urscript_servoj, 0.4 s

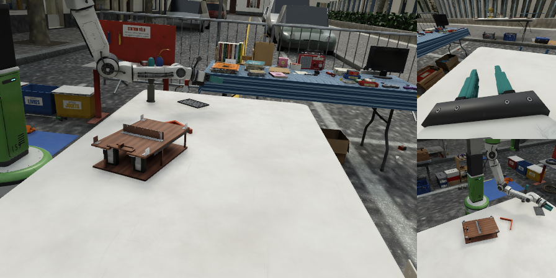R joints -59 16 37 79 164 13 -3, 898 369 905, 92 35 -19, 38 -91 16, 38. Torso joints 531. Base. Camera 1058 -1394 1266, -10 93 -36, 99 13 7
servoj([-1.0322, 0.2724, 0.6521, 1.3852, 2.8657, 0.2277, -0.0536])
rq_move(152)
set_torso([0.531])
set_base([0.000, 0.000, 0.0000])

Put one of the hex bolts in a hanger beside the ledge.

servoj([-0.5951, 0.2365, 0.0847, 1.3909, 2.8814, 0.2720, 0.0796])
set_base([0.000, 0.000, -0.0001])
